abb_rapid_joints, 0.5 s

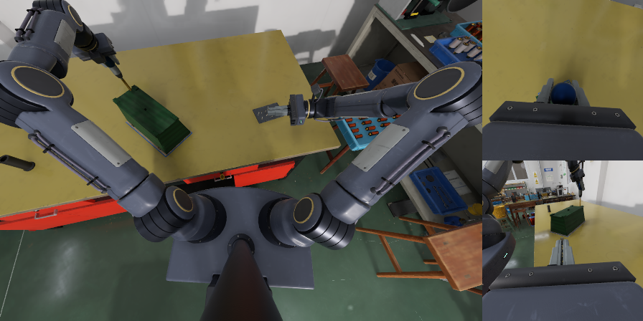R joints 21 40 7 102 57 74 39, 453 -90 970, 0 99 -15, 100 0 0, 2. L joints 33 37 16 50 -32 58 5, 618 556 1029, 43 22 -88, 43 -90 -1, 36. Torso joints 480. Base. Camera 31 3 1470, 39 2 -92, 5 -100 0
T_ROB_R: MoveAbsJ [20.9,40.1,6.8,102.2,56.9,73.7,39.4], vmax, fine, tool0;
T_ROB_R: g_MoveTo 1.7;
T_ROB_L: MoveAbsJ [33.2,37.3,16.4,50.3,-31.6,57.9,5.4], vmax, fine, tool0;
T_ROB_L: g_MoveTo 35.7;
Set_torso [480.4];
Set_base [0.0,0.0,0.0];

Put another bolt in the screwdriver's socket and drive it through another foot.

T_ROB_R: MoveAbsJ [21.0,40.0,6.8,102.4,56.9,73.7,39.3], vmax, fine, tool0;
T_ROB_R: g_MoveTo 0.5;
T_ROB_L: MoveAbsJ [28.8,30.6,16.5,54.2,-31.2,62.7,7.5], vmax, fine, tool0;
T_ROB_L: g_MoveTo 0.2;
Set_base [0.0,-0.1,0.0];
